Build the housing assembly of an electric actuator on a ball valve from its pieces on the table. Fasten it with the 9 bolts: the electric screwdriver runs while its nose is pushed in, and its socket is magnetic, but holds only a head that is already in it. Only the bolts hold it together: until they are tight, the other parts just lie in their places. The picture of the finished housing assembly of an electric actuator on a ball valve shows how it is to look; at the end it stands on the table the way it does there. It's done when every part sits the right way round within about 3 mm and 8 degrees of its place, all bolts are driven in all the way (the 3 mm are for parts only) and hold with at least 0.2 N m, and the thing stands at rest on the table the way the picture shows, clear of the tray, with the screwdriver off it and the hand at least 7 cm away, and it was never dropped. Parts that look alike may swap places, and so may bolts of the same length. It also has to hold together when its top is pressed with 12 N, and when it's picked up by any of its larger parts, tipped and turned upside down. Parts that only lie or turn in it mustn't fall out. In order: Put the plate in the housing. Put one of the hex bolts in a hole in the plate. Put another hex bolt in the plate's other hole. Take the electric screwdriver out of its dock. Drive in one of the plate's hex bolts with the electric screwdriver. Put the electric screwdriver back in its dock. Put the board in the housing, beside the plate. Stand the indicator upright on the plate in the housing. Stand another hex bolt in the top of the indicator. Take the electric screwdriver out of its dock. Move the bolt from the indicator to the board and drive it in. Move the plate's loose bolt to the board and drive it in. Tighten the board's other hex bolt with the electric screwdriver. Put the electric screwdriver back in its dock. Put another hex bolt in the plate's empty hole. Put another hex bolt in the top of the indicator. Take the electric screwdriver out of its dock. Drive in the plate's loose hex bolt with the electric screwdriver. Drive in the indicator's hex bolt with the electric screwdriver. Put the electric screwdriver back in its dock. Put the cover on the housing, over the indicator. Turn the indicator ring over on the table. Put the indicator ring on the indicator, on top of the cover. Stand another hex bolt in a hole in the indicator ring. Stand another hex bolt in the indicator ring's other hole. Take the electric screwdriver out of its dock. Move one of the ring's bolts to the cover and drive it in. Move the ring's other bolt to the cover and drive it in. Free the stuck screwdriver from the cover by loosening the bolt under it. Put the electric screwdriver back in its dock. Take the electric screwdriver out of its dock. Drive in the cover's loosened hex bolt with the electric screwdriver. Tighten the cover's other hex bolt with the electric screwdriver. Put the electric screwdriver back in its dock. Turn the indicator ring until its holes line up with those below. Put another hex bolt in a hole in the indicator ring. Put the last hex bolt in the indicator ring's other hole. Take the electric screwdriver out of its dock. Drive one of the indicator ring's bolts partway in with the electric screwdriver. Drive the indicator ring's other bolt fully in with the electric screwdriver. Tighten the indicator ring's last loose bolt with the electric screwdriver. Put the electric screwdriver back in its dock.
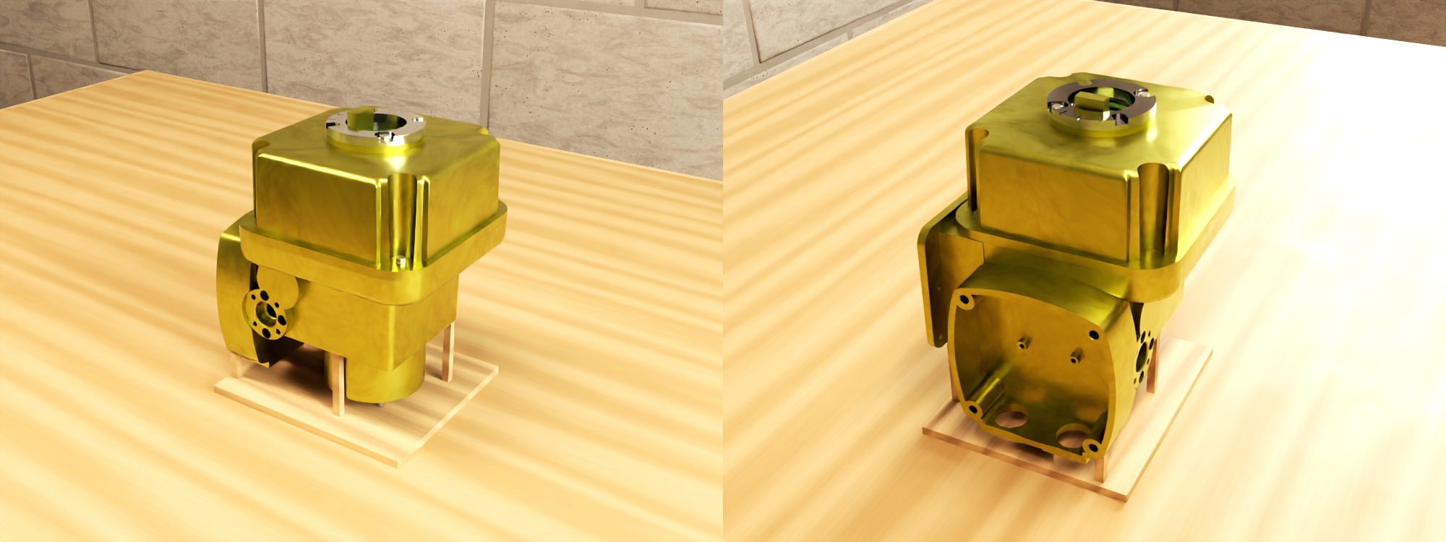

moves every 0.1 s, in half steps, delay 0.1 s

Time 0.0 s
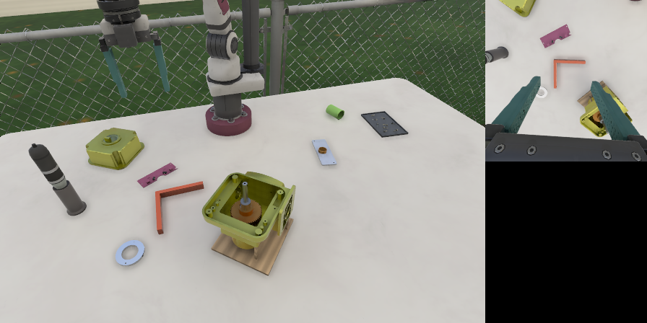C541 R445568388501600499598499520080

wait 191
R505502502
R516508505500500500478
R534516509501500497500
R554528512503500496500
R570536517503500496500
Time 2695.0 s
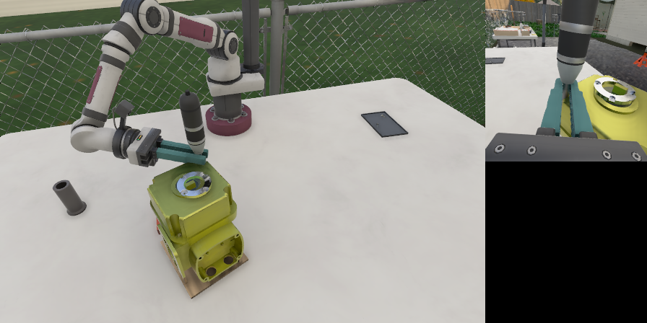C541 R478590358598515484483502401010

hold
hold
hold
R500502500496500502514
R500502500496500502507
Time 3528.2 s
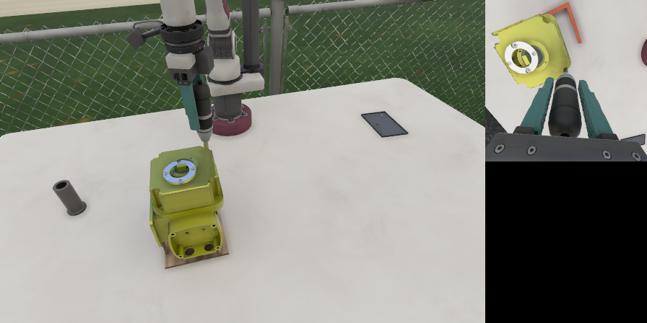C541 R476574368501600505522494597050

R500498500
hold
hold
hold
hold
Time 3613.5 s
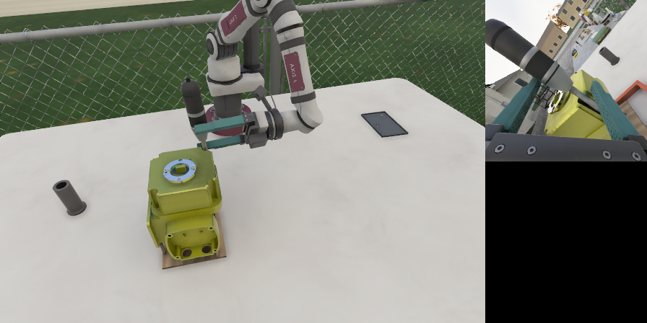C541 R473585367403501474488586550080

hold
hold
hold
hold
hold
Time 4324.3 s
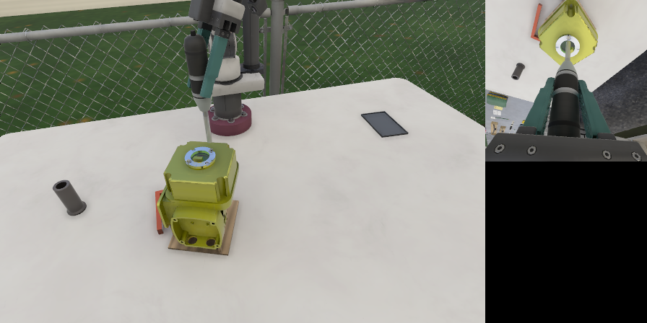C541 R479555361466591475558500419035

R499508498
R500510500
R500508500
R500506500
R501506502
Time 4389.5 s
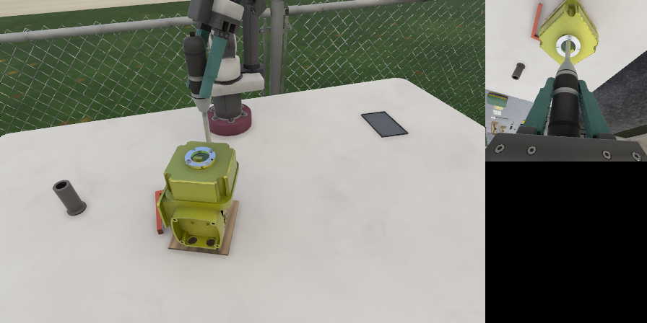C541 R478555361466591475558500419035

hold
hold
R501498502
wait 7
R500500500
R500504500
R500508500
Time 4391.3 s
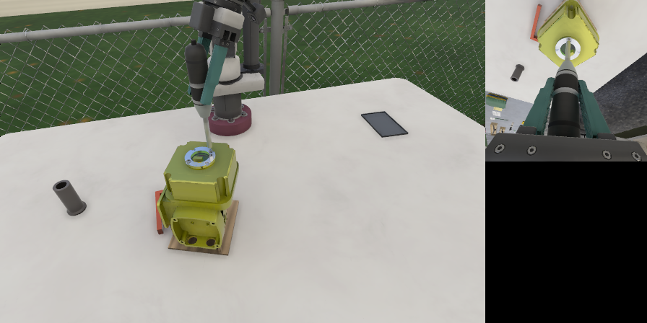C541 R478558361466591475558500419035

hold
R500500500
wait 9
R501500502
hold
R501502502
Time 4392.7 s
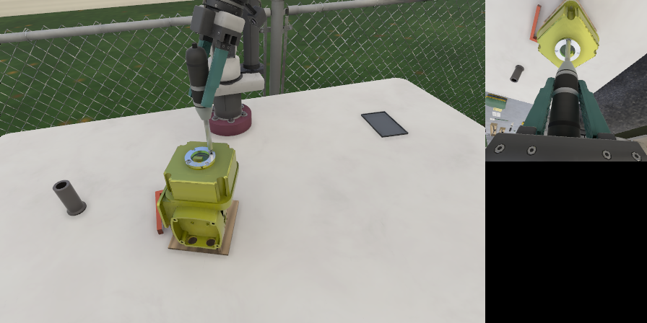C541 R479559361466591475558500419035

R500502500
R500502500
hold
R500500500
R500500500
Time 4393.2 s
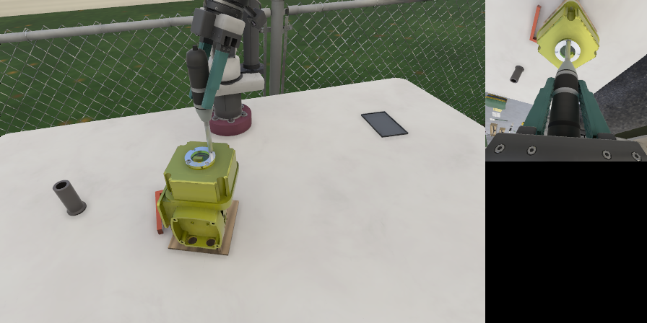C541 R479560361466591475558500419035

hold
R500500500
hold
hold
hold
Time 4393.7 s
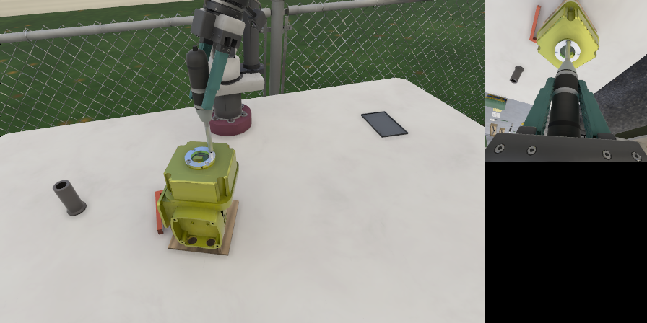C541 R479560361466591475558500419035

hold
hold
hold
hold
hold
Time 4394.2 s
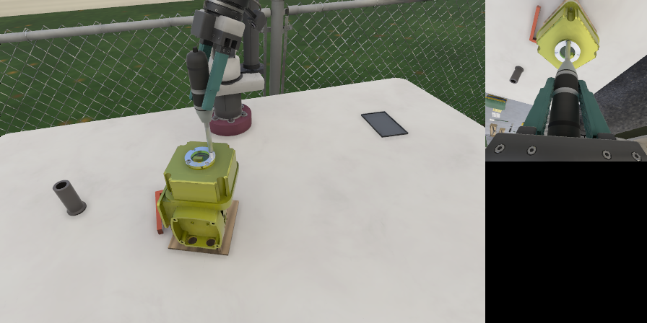C541 R479561361466591475558500419035

hold
hold
hold
hold
hold
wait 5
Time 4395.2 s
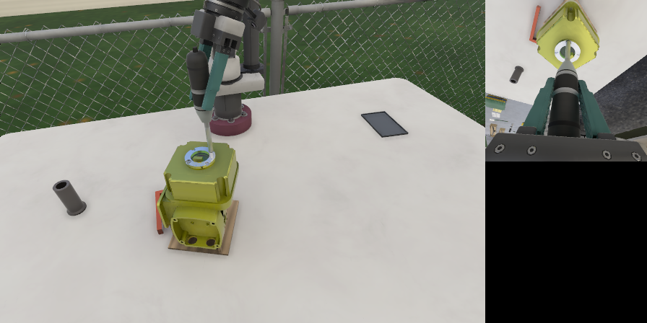C541 R479561361466591475558500419035

hold
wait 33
R500498500
hold
R500500500
R500502500
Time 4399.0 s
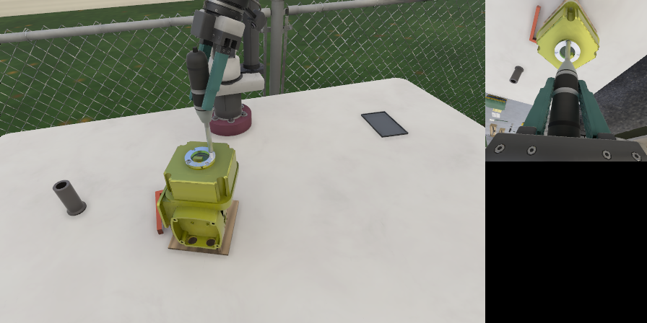C541 R479561361466591475558500419035

hold
R500504500
hold
R500504500
hold
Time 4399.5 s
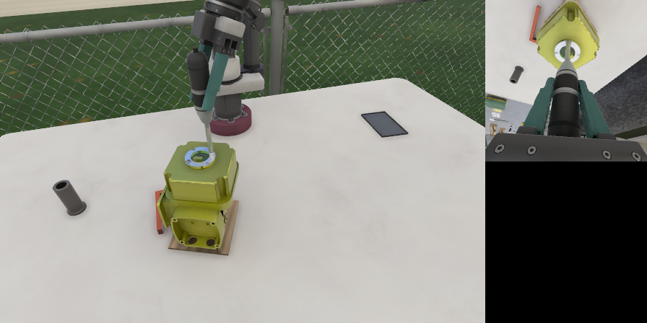C541 R479561361466591475558500419035

hold
hold
hold
hold
R500504500
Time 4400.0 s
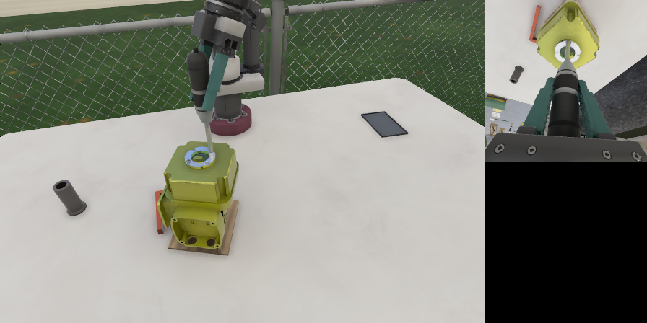C541 R479561361466591475558500419035

hold
hold
hold
hold
hold
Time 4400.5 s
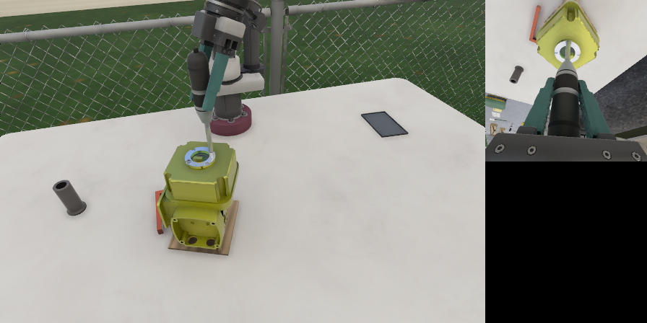C541 R479561361466591475558500419035

hold
R500506500
hold
hold
hold
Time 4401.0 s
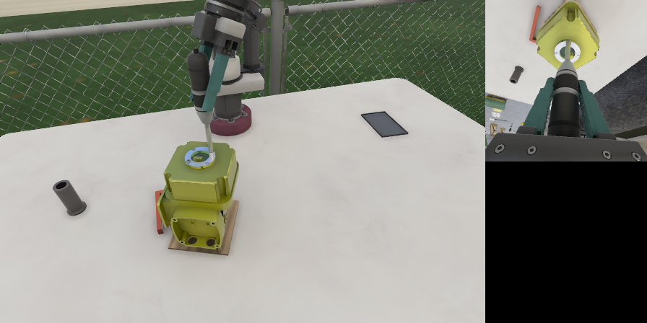C541 R479561361466591475558500419035

R500506500
hold
hold
hold
hold
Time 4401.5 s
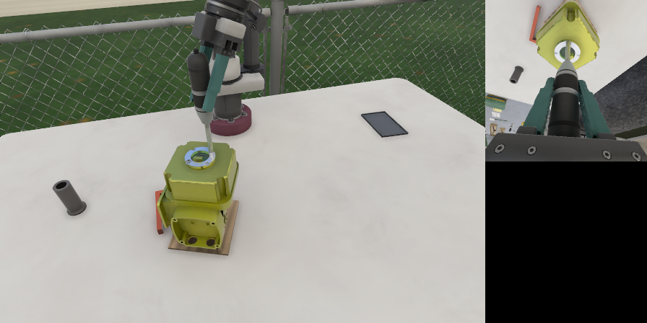C541 R479561361465591475558500419035

R500506500
hold
R497504499
R498504501
hold
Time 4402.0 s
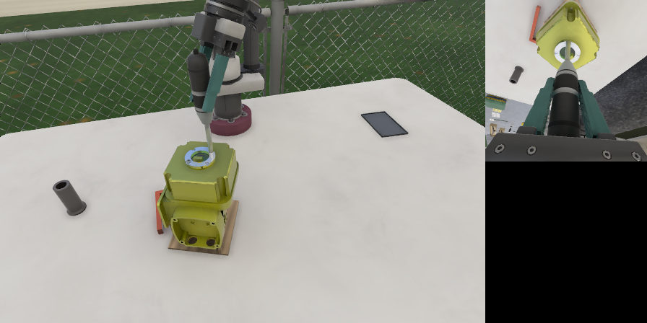C541 R479562361466591475558500419035

R500506500
hold
hold
hold
hold
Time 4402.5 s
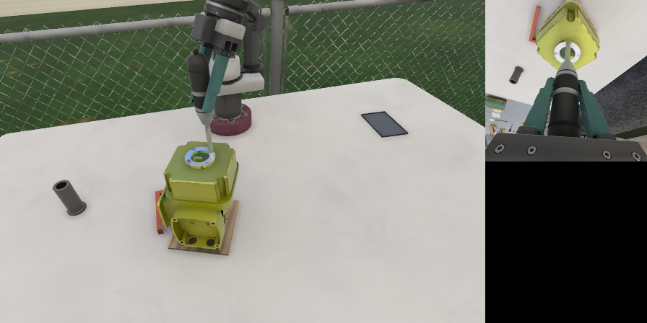C541 R479562361466591475558500419035

hold
R500506500
hold
hold
hold
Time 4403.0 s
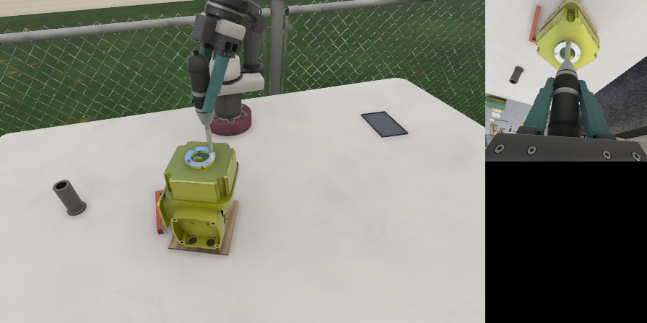C541 R479562361466591475559500419035

hold
R500506500
hold
hold
R500506500
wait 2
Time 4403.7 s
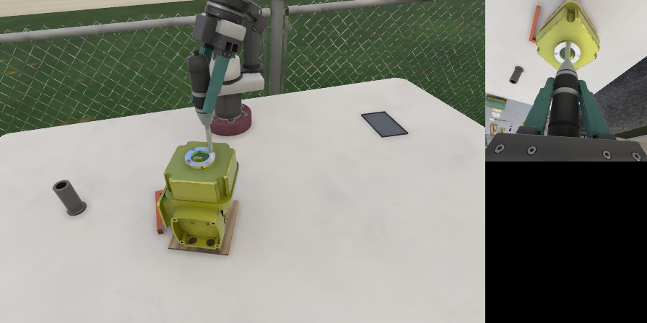C541 R479562361465591475558500419035

hold
hold
hold
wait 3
R500504500
R500502500
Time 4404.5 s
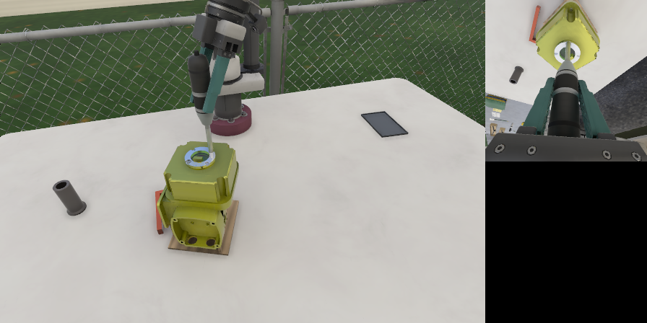C541 R479562361465591475558500419035

R498500501
R498500501
R500498500
R500498500
hold
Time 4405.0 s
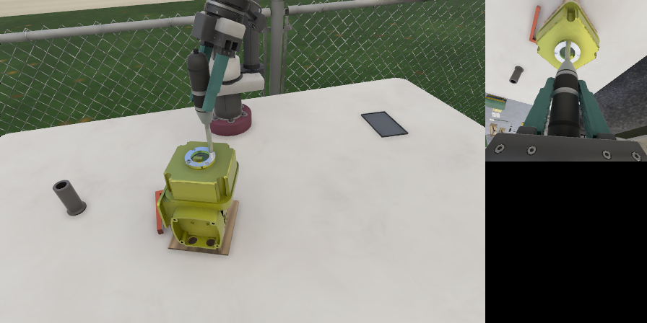C541 R479561361466591475558500419035

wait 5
R500498500
hold
R500496500
R500494500
hold
R500492500
R500490500
R500490500
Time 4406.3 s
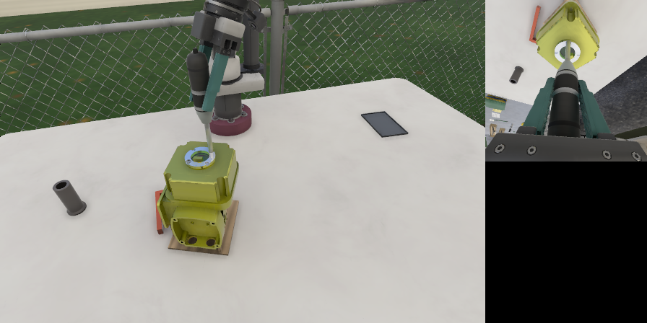C541 R479561361466591475558500419035

R502494499
hold
hold
R501498502
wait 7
R500494500
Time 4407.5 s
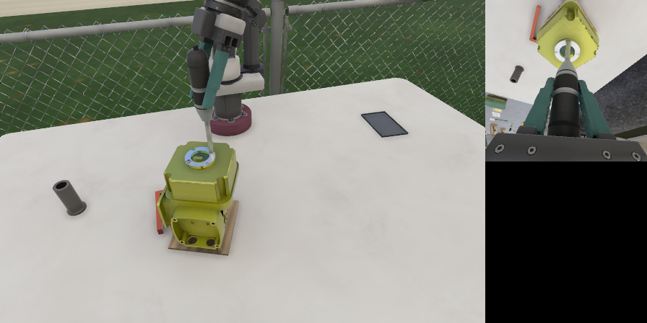C541 R479560361466591475558500419035

R500490500
R500486500
R500480500
R500478500
R498480501
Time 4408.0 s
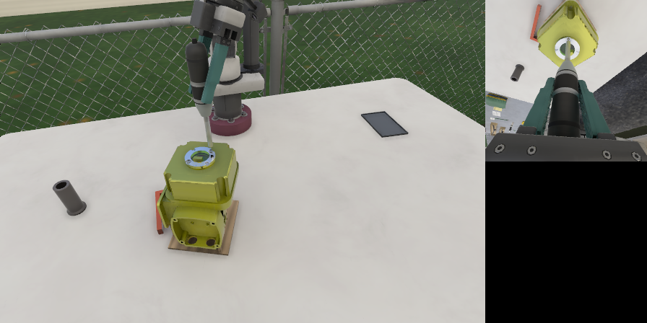C541 R479556361466591475558500419035

R498484501
R500488500
hold
hold
hold
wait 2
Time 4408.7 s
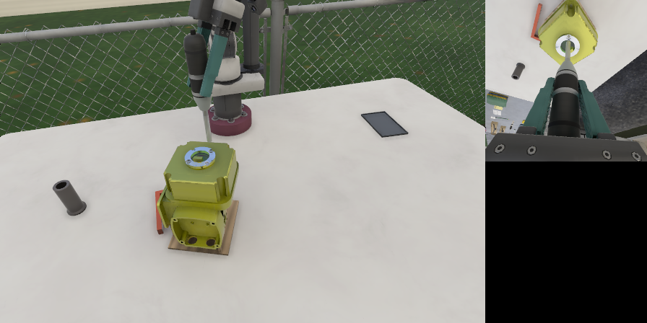C541 R479554361466591475558500419035

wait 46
R498496501
R496494500
R481492503502498499500
R462496509504496498500
R439504513505494497500
R416512516505492497500
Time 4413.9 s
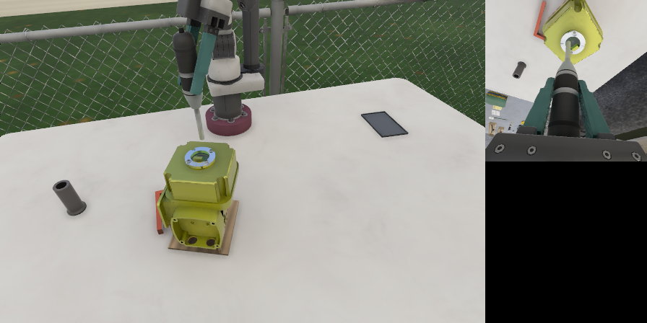C541 R471554362468592476561501421035

R400518518505492497500
R396522518504492498500
R397524512502494499500
R397526508500496500500
R396528506500496500500
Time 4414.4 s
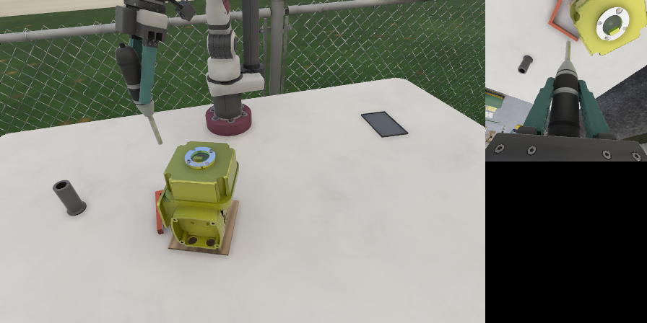C541 R445560365473593476566500425035

R394530505498498501500
R391530504496498502500
R391532504
R390534503497500504500
R391534500496500505500
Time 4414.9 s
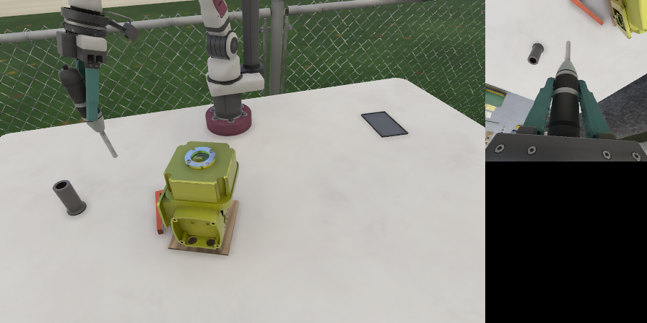C541 R416569366474593474567499426035

R394536501496500505500
R394536505496500505500
R397536508497502506500
R406538508497502506500
R424542507497502506500
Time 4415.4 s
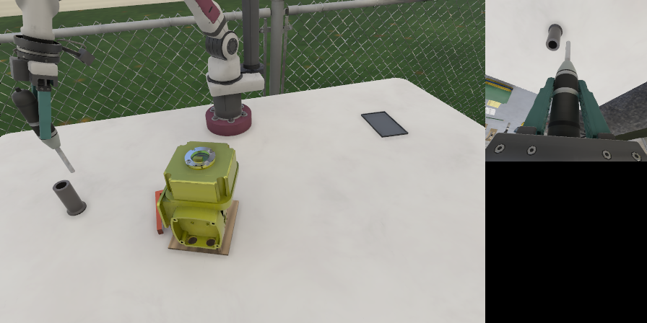C541 R390579367471591471567498426035

R447546506
R468550504
R486556503
R496560502
R501562502
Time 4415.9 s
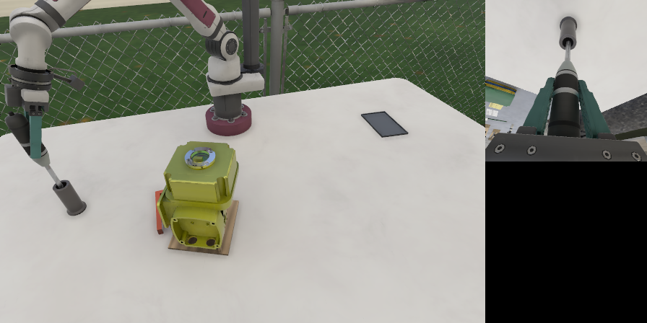C541 R381594368469590471567499425035

R504558503
R503554501
R503548501
R502536499
R502524499
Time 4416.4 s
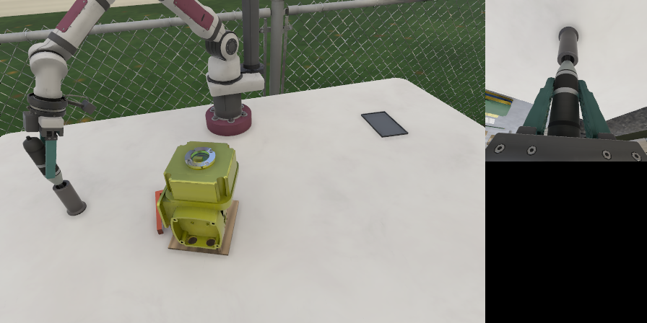C541 R382608369469590471567499425035

R500516500
R500510500
R500506500
hold
R499502498
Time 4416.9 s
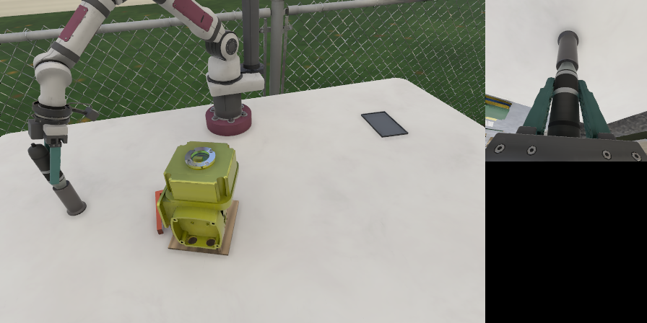C541 R382611369469591471566499425035

R499500498
hold
hold
R499502498498500501522
hold
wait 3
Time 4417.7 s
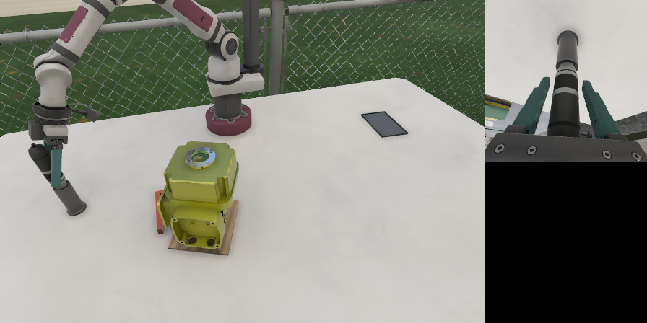C541 R382611368469590471566499425057

hold
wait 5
R504498503
R508498507
R515496515
R520494521
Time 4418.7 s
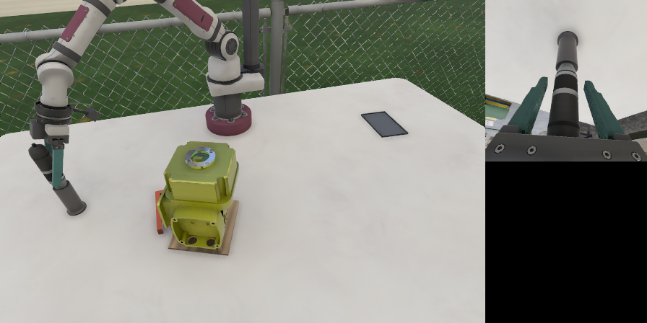C541 R383610369468590470566499425057

R528490526
R534486529
R534476529
R531468529
R527462524
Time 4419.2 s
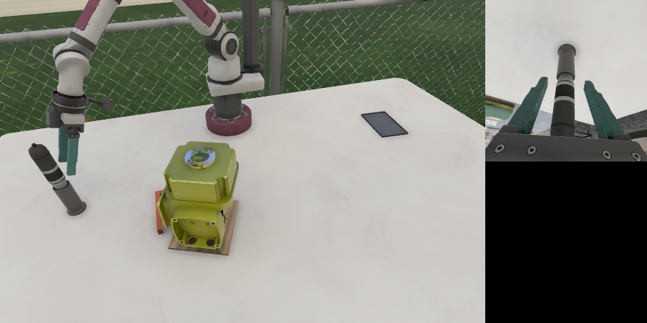C541 R390606376468590470566499425057

R521462518
R516470512
R511480508
R505490504
R501496502
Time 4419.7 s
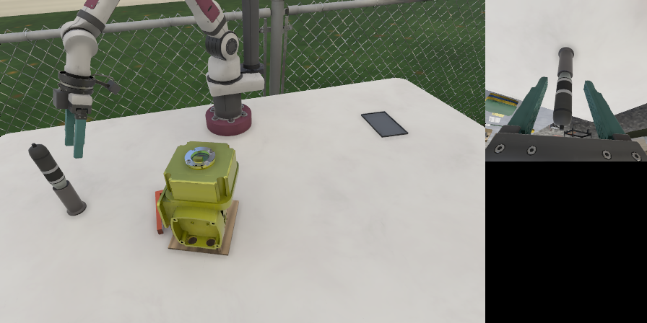C541 R395598380468590470566499425057

hold
hold
hold
hold
hold
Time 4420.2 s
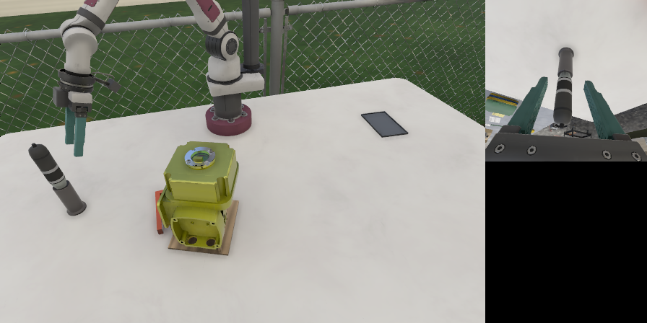C541 R395598380468590471566499425057

hold
hold
hold
hold
hold
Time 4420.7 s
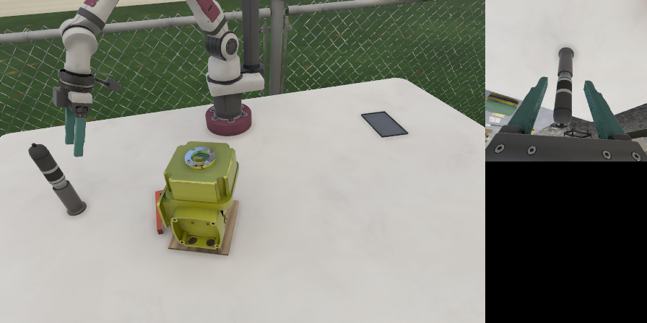C541 R395598380468590471566499425057

done
